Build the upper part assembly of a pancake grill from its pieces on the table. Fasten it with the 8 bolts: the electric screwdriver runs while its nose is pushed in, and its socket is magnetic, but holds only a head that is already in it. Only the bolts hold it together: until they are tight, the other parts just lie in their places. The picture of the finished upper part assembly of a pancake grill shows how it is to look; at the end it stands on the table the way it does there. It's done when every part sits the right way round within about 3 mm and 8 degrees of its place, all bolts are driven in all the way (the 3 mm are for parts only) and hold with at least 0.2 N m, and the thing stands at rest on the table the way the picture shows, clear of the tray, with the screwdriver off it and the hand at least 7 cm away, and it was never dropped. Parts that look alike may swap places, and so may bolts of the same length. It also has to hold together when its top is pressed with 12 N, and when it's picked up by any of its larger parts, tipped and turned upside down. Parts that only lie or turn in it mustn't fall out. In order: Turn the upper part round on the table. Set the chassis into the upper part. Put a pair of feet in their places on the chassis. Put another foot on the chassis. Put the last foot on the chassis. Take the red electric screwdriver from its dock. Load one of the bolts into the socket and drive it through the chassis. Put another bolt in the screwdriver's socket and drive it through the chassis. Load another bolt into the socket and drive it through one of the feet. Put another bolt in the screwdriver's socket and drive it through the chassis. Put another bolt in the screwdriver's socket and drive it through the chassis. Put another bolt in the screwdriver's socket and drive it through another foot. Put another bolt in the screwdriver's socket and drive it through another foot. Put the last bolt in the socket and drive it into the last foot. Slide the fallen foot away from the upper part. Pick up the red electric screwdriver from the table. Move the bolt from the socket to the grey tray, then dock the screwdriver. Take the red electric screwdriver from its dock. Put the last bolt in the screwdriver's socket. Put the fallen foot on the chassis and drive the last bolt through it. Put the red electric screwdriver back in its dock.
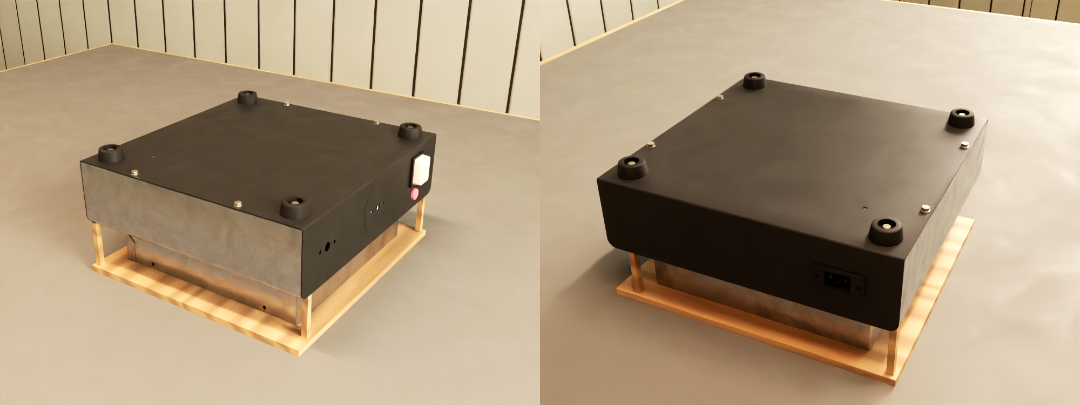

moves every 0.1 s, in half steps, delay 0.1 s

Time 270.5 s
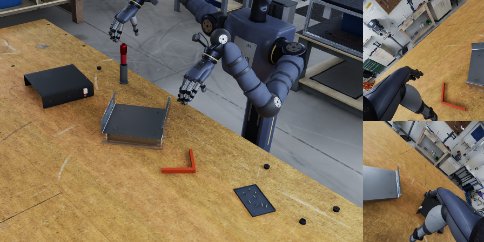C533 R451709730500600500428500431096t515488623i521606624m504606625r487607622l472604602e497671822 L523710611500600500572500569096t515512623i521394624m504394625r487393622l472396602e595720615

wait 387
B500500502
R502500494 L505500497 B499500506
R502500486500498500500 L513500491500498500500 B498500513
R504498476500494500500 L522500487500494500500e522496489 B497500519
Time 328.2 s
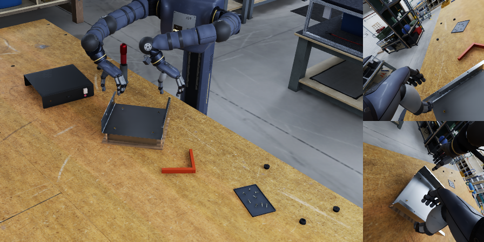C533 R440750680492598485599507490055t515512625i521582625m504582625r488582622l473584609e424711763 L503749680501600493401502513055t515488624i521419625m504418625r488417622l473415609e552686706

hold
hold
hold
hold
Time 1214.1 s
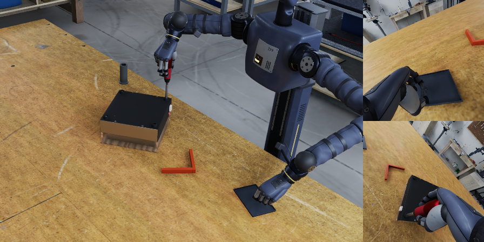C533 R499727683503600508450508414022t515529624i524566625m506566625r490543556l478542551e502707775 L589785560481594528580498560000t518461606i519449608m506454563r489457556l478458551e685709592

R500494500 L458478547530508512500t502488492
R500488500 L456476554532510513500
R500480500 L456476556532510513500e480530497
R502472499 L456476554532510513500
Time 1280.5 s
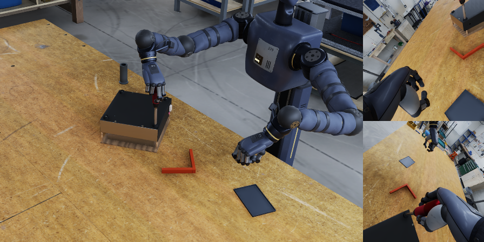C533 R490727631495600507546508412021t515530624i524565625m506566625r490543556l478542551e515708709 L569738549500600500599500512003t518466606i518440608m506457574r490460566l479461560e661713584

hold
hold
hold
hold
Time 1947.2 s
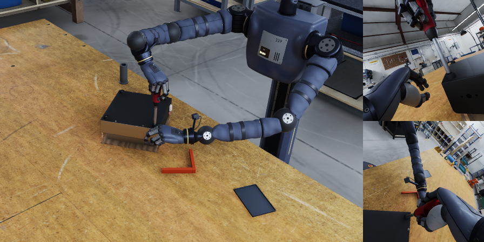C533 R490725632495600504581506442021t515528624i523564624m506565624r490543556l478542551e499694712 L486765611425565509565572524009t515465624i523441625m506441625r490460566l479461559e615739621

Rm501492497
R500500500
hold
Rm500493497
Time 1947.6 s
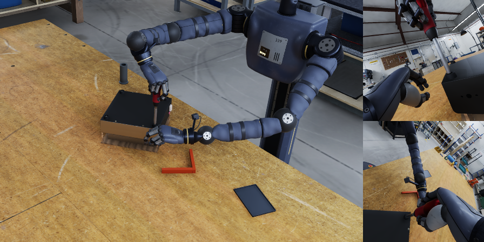C533 R490726632495600504581506442022t515528624i523564624m507566624r490543556l478542551e499694712 L486765611425565509565572524009t515465624i523441625m506441625r490460566l479461559e615739621

hold
hold
hold
Rt502519494
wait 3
Rt503519494
hold
hold
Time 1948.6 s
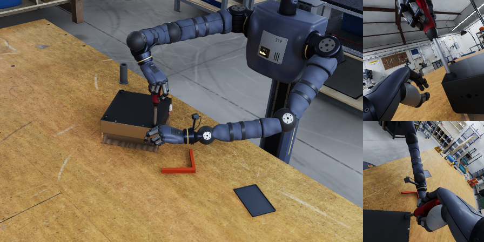C533 R490726632495600504581506442022t515528624i523564624m507566624r490543556l478542551e499694712 L486765611425565509565572524009t515465624i523441625m506441625r490460566l479461559e615739621

hold
hold
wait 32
Rt503519494
hold
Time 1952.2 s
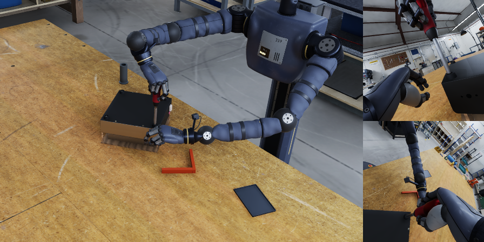C533 R490726632495600504581506442022t515528624i523564624m507566624r490543556l478542551e499694712 L486765611425565509565572524009t515465624i523441625m506441625r490460566l479461559e615739621

hold
hold
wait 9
R502500501500502500500
R502500501500512500500
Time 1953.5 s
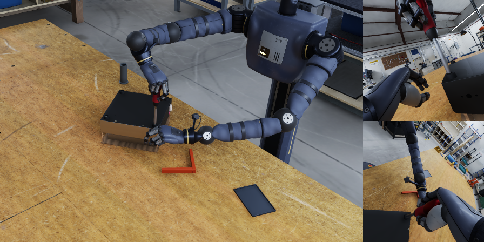C533 R490726632495600504581506441022t516528624i523564624m507566624r490543556l478542551e499694712 L486765611425565509565572524009t515465624i523441625m506441625r490460566l479461559e615739621

R500500500501526498500
R500500500501534498500
R502500501500536500500
R502500501500534500500
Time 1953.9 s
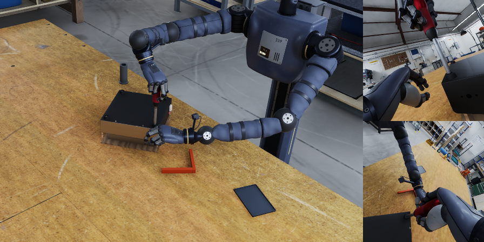C533 R490726632496600504568506427022t516528624i523564624m507566624r490543556l478542551e498696716 L486765611425565509565572524009t515465624i523441625m506441625r490460566l479461559e615739621

R501500498500534500500
R501500498501536498500
R500500500501536498500
R500500500500534500500
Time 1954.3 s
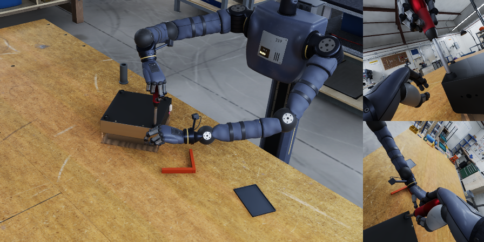C533 R490726631497600506547506412022t516528624i523564624m507566624r490543556l478542551e496697721 L486765611425565509565572524009t515465624i523441625m506441625r490460566l479461559e615739621

R502500501500534500500
R502500501498534499500t502519494
R501500498498534499500
R501500498500524500500
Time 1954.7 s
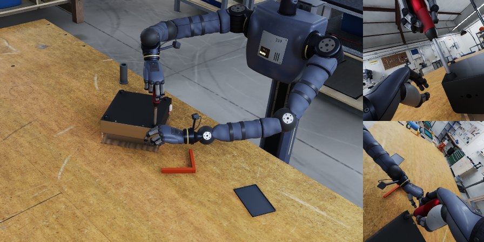C533 R490726631498600505523506403022t516528624i523564624m507566624r490543556l478542551e495698726 L486765611425565509565572524009t515465624i523441625m506441625r490460566l479461559e615739621

hold
hold
R500500500
hold
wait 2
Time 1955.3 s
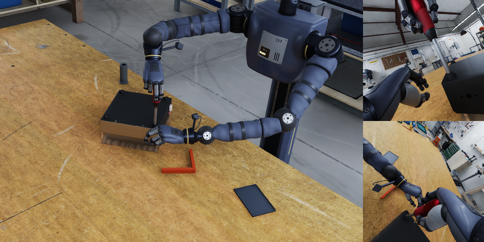C533 R490726631498600506515506401022t516528624i523564624m507566624r490543556l478542551e495698727 L486765611425565509565572524009t515465624i523441625m506441625r490460566l479461559e615739621

hold
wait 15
Rt501519494
hold
hold
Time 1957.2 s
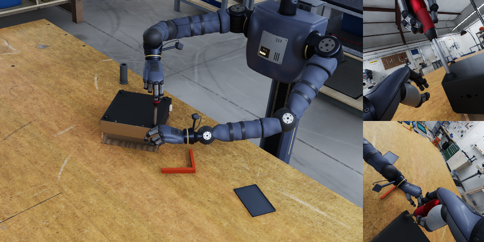C533 R490726631498600506515506401022t516528624i523564624m507566624r490543556l478542551e495698727 L486765611425565509565572524009t515465624i523441625m506441625r490460566l479461559e615739621

hold
Rt502519494
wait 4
Rm499493498
hold
hold
hold
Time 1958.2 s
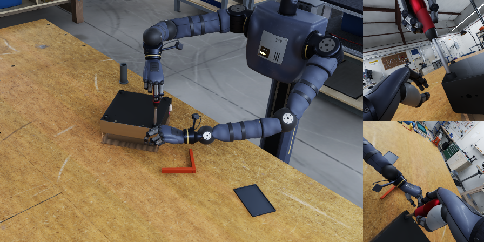C533 R490726631498600506515506401022t516528624i523564624m506565624r490543556l478542551e495698727 L486765611425565509565572524009t515465624i523441625m506441625r490460566l479461559e615739621

hold
hold
hold
hold
hold
Rt501519494
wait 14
R500502500500512500500
R498502499500526500500
R498502499500534500500
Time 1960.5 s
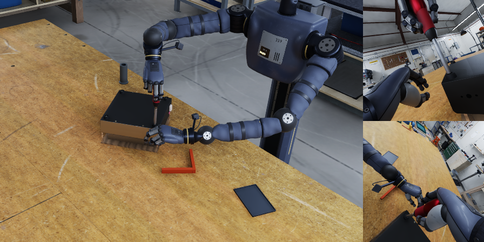C533 R490726631499600506512506401022t515528624i523564624m506565624r490543556l478542551e495698728 L486765611425565509565572524009t515465624i523441625m506441625r490460566l479461559e615739621

R498502499500536500500
R498502499500536500500
R498502499500534500500
R498502499500534500500
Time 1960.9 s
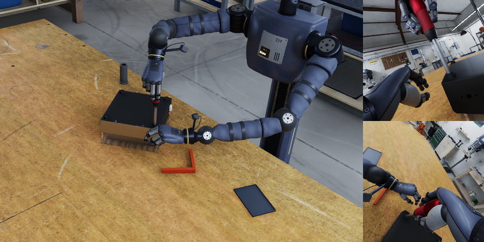C533 R490726631501600506486506401021t516528624i523564624m506565624r490543556l478542551e494698729 L486765611425565509565572524009t515465624i523441625m506441625r490460566l479461559e615739621

R498502499499536502500
R498500499499536502500
R500500500500534500500
R498500499500534500500
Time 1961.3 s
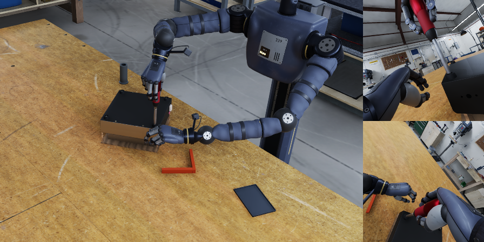C533 R490726631502600505461505408022t516528624i523564624m506565624r490543556l478542551e494697729 L486765611425565509565572524009t515465624i523441625m506441625r490460566l479461559e615739621

R499500498499534502500e501492490
R500500500499524502500
hold
hold
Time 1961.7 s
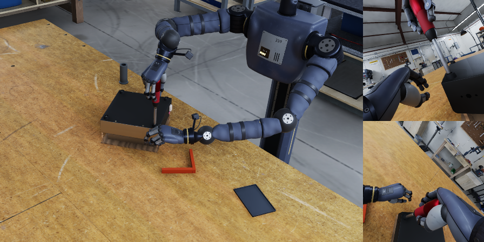C533 R490726631503600504441505419021t516528624i523564624m506565624r490543556l478542551e494696727 L486765611425565509565572524009t515465624i523441625m506441625r490460566l479461559e615739621

hold
hold
hold
Rt500519494
hold
